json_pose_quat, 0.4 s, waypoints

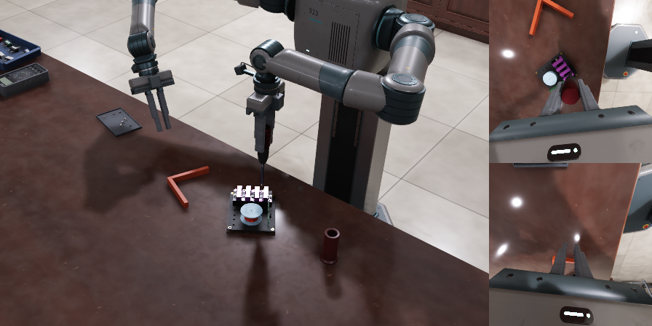R 524 -322 80, 17 48 -86, -92 38 3, 18. L 532 75 203, 0 0 -100, -98 -18 0, 38. Base. Camera 1709 943 1217, -63 -50 -60, -63 77 2
{"right": {"position": [0.524, -0.322, 0.080], "rotation": [0.210, -0.532, 0.805, 0.157], "gripper": 0.018}, "left": {"position": [0.532, 0.075, 0.203], "rotation": [0.001, -0.767, 0.642, 0.001], "gripper": 0.038}, "base": [0.000, 0.000, 0.000]}

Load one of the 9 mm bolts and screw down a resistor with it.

{"right": {"position": [0.518, -0.402, 0.067], "rotation": [0.067, -0.534, 0.841, 0.060]}, "left": {"position": [0.532, 0.076, 0.199], "rotation": [0.002, -0.767, 0.642, 0.001], "gripper": 0.028}}
